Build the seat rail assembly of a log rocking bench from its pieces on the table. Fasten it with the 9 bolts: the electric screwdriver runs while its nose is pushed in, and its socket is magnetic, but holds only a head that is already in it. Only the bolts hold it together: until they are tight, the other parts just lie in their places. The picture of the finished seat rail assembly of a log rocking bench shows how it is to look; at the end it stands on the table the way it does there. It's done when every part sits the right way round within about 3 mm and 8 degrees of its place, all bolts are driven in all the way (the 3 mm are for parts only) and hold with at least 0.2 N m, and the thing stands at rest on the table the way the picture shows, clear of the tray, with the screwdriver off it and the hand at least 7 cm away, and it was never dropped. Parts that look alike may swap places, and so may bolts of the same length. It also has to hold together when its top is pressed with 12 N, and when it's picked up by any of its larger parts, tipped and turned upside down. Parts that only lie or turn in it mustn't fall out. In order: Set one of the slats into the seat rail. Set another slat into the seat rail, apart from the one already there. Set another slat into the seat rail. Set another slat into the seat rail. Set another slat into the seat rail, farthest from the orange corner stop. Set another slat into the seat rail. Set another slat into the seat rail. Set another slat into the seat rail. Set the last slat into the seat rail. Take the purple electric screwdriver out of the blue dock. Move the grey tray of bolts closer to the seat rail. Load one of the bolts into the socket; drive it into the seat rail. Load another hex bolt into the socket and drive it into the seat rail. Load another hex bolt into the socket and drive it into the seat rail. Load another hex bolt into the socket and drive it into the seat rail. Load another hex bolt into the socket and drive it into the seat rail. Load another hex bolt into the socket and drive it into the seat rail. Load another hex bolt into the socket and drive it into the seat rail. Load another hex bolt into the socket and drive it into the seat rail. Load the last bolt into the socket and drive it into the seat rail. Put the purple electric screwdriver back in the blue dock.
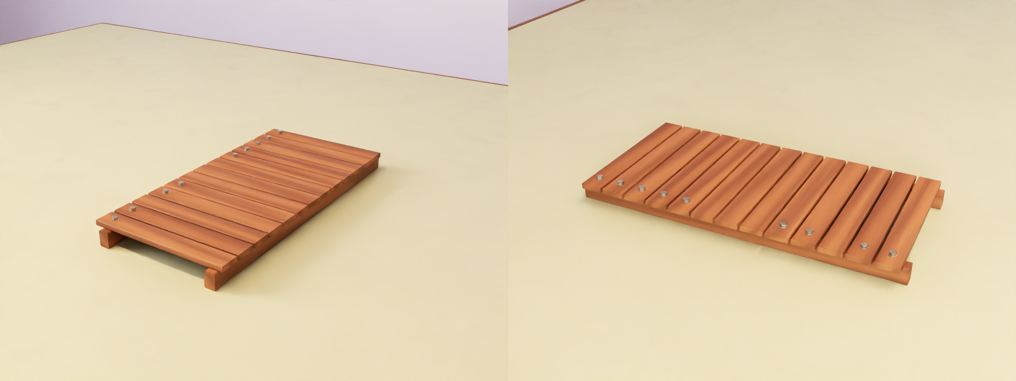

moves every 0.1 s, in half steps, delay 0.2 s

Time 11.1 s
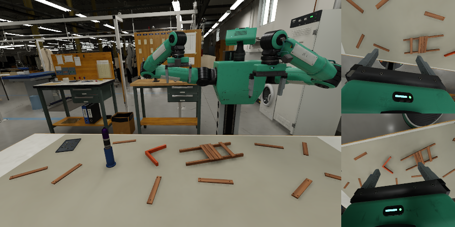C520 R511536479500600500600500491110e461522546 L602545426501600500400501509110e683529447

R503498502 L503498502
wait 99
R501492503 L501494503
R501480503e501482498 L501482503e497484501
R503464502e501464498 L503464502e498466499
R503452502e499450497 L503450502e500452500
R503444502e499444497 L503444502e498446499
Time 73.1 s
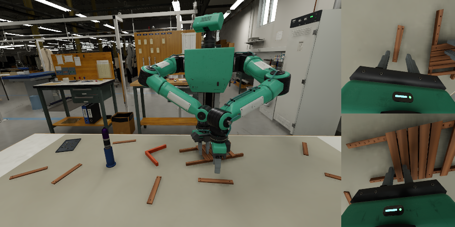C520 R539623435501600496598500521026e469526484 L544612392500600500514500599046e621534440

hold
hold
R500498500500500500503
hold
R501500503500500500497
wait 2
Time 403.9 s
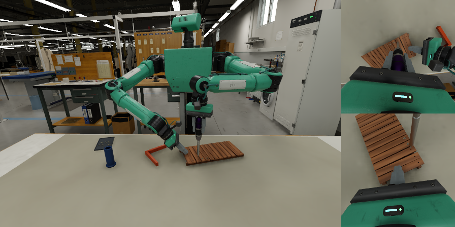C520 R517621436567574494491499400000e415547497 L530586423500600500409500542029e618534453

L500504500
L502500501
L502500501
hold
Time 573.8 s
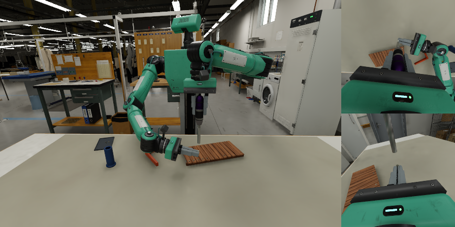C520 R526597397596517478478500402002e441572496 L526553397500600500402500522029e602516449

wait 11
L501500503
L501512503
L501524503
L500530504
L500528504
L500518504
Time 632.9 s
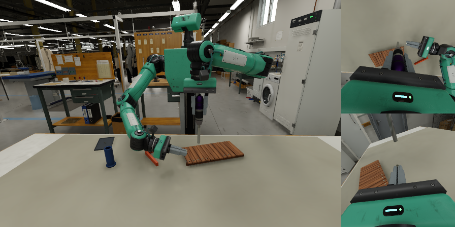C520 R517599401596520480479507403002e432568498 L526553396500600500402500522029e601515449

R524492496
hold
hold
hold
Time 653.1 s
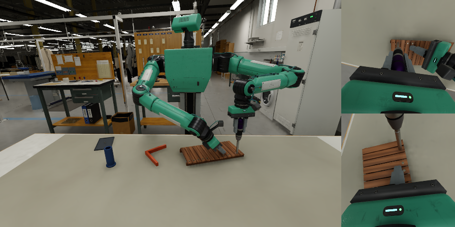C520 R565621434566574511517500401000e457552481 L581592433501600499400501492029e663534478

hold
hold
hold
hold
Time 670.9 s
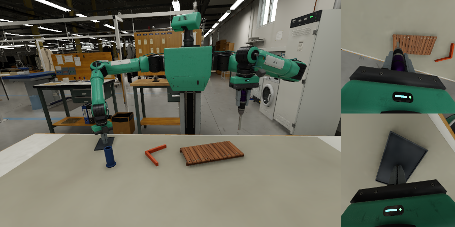C520 R393627480500600500572500569002e373520554 L581558433500600499400500492029e661526475

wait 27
R502488501 L497496501
R502468501 L493496496
R507446497499490497500 L486494492500502500500
R522432490501474491500 L481492488e481492481
R546436475502458485500 L477492488500502500500e478482479
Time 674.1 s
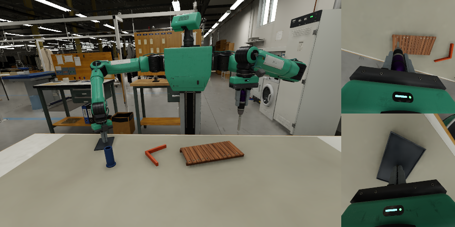C520 R394622480501600500570500571002e373518557 L579558432500600499400500493029e659526474

R570456459503444480500 L473492483500504500500
R584476448499436478500 L470492479e471488475
R589488447497434475500e518510429 L467494477499504502500
R589490447492432471500 L463488477497506501500
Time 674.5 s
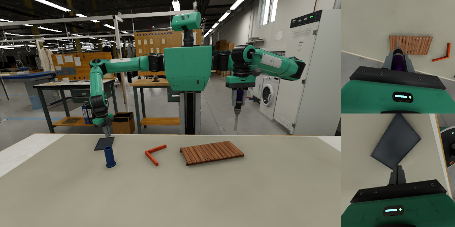C520 R405612473511599503544492590002e373516553 L574557429501600500400501495029e656524471

R587490451487432471500 L460486477498508499500
R581492454483434471500 L460490477500508500500
R576490453479436470500 L460490477500506500500
R573490454474436470500 L461490476500506500500e459482475
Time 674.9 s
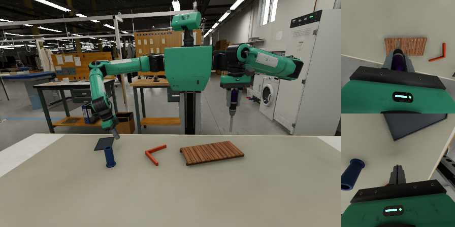C520 R423611462528596507494495600002e377519539 L566555424501600499400501499029e648522465

R573490454471438470500e525526452 L459488475499508502500e459472475
R574490457469440471500 L459488475499508502500
R574490457464440471500 L459488475499508502500
R573492458461444469500 L461490476500508500500
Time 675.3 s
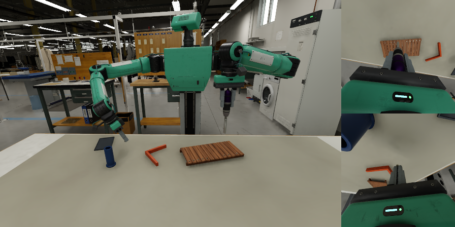C520 R441609450547588507447522582002e383526527 L556554417500600500400500505029e638518459

R570490459458446469500 L461490476498506499500
R570490459454448472500 L460490477498506499500
R571490457451450472500 L458488476499508502500
R571490457450454471500 L459490475499508502500
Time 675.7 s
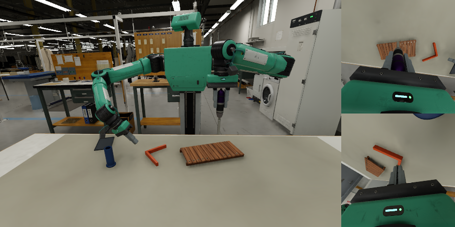C520 R454607442562579506430551549002e387532522 L549552412501600499400501510029e630517455

R571490457447456472500 L460490473500508500500
R572490455443458474500 L461490476500506500500
R572488455439462474500 L461490476500506500500
R573488454438466475500 L463490477497506501500
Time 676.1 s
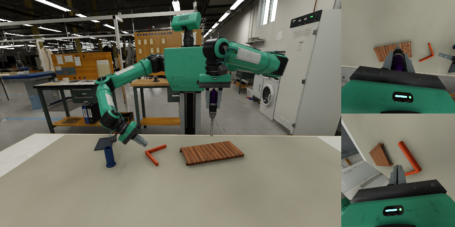C520 R468606433575566502434575502002e394542516 L540551406500600500401500516029e620516452

R572486453437470477500 L463490477497506501500e450486490
R574486452434472478500 L465492481500504500500
R577488451431476478500e563550471 L469496481500504500500
R582488447430480480500 L475500484
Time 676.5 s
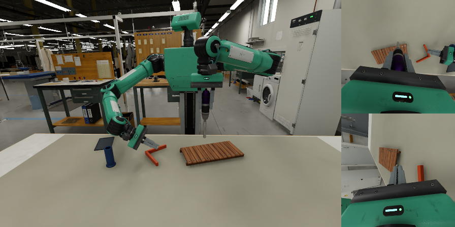C520 R486603421587549495456572446002e406556510 L530550400500600500402500520029e608513449

R584486444429484482500 L481506488
R590488443430486485500 L487510494500502500500
R591486444430490487500 L496514500
R591482448436494489500 L502512501
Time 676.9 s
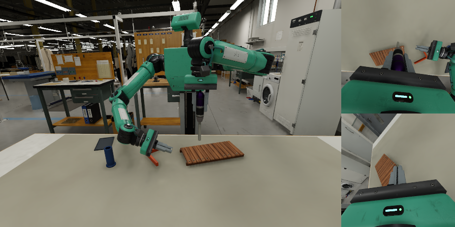C520 R503601409594531486474540412002e422566503 L526551397501600500402501522029e602513449

R586482457444498491500
R576482469459502494500
R560486483478502498500
R540490492
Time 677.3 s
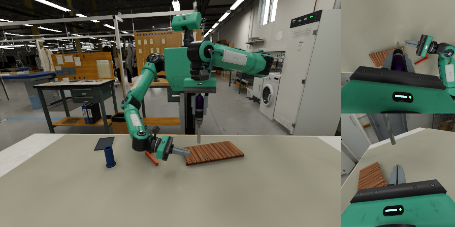C520 R521598399596518479478504402002e439572498 L526553397500600500402500522029e602514449

R518494497
R503498502500500500500
hold
hold
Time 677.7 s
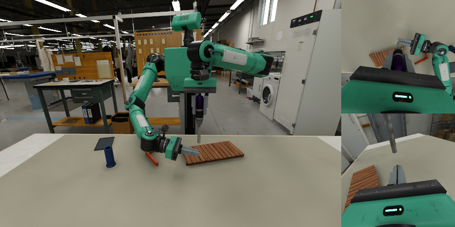C520 R527597397596517478478501402002e443572497 L526553397500600500402500522029e602514449

R501496503
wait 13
L499498502
L498510503
L500522504
L501530506
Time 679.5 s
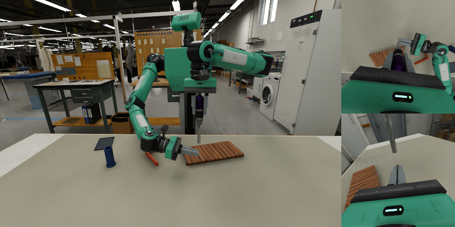C520 R526597398596517478478501402002e443572497 L526554397500600500402500522029e602515449

L501528506
L500520504
L500510504
L501506503
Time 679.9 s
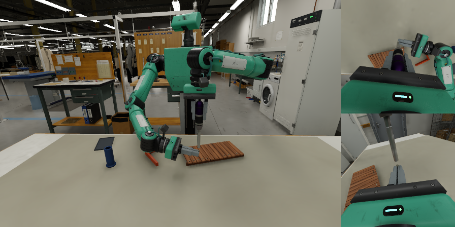C520 R526597397596517478478501402002e443572497 L526560397500600500402501522029e603518449

L501504503
L501502503
L501502503
hold
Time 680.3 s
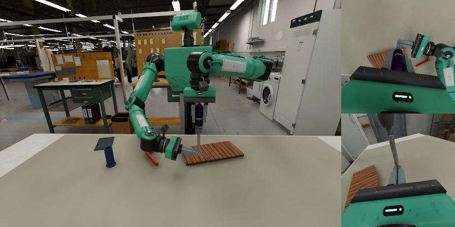C520 R526597398596517478478501402002e443572497 L526562397500600500402500522029e603519449

hold
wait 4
L501498503
L503498502
L501498503500506500500
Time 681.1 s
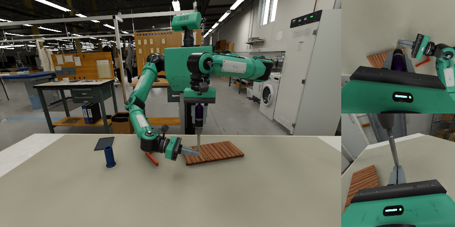C520 R526597397596517478478501402002e443572497 L526563397500600500402500522029e603519449

L497498505500514500500
L497498505498524499500
L501498503500532500500e498496499
Re506498494 L501498503502548501500
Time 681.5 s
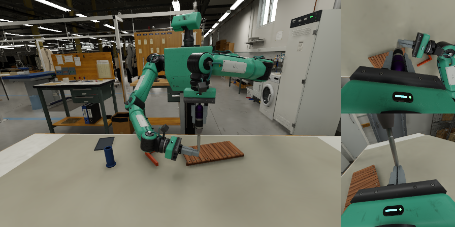C520 R526597397596517478478501402002e443572497 L526563397501600499405501531029e603519449

L496498502500564500500
R499492502498500499500 L495496504498578499500
L500502504500586500500
L501496503501592503500
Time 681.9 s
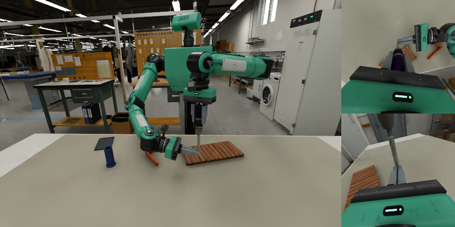C520 R526597398596517478478500402002e443572497 L525563397501600499428501570029e603517449

L501496503501592503500
L500498504500542500500
L500498504500472500500
L501498503500424500500e496500500
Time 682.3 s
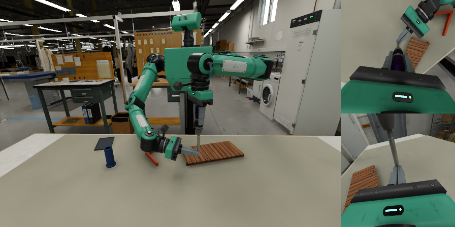C520 R526597397596517478478500402001e443572497 L526563397500600500474500597029e603518449

L502498501500410500500
L502496501500406500500
L501496503500406500500
L501498503500410500500
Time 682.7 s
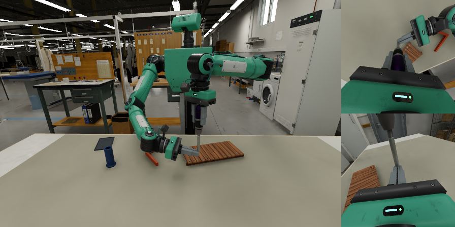C520 R527597397596517478478500402002e442573497 L526563397500600500424500565029e603518449

L501498503500420500500e493502500
L501498503500454500500
L501498503500494500500
L501500503500510500500
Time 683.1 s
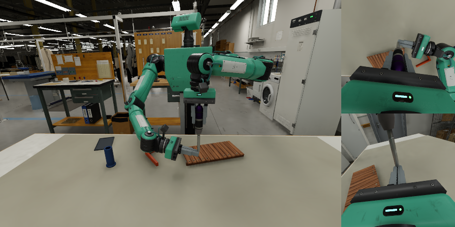C520 R526597397596517478478500402002e443571497 L526563397500600499402500517029e603519449

L501498503500508500500
L501496503
hold
hold
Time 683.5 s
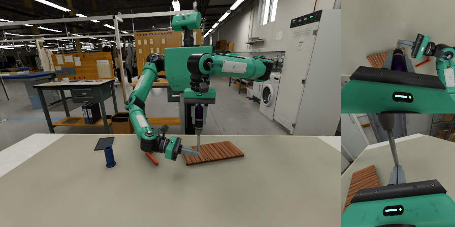C520 R526597397596517478478500402001e443572497 L526563397500600500402500522029e603519449

hold
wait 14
R501498503500500500514
R501498503500500500509
hold
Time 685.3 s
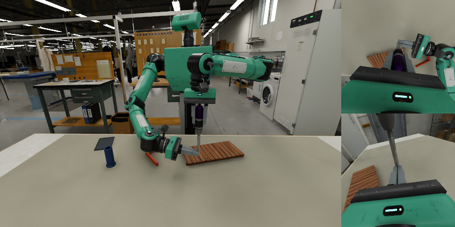C520 R526597397596517478478500402005e443572497 L526563397500600500402500522029e603519449

hold
R498496503
R490496505
R479494508
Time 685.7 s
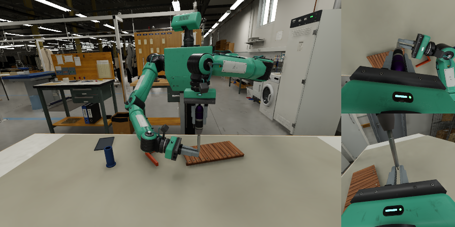C520 R526597397596517478478500402010e443572497 L526563397500600500402500522029e603519449

R465492511
R454490514 L502494504
R448490515 L513486510500498500500
R454490516500498500497 L526480519
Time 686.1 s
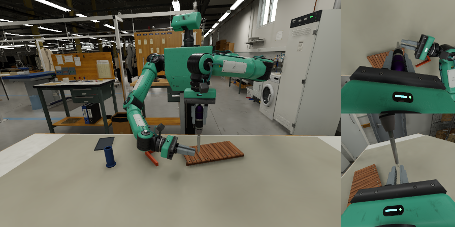C520 R520596399596517478478500402010e438572499 L526563397500600500403500522029e603519449

R492496521501496503500 L548488532500496500500
R530506528502492508497 L567504544500492500500
R563514539505486515500 L580516552500488500500
R578518549506480520500 L588518555502488501500e594516528
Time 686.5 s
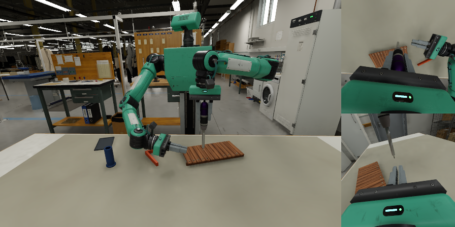C520 R517596403596519481481501402000e433572501 L535562403500600499402500519029e615520451

R587522557506476525500 L588520555502488501500
R591524559504474531500 L589520558500486500500
R590524560502476534500 L589522558501486498500
R588524559501478536500 L589520558501486498500
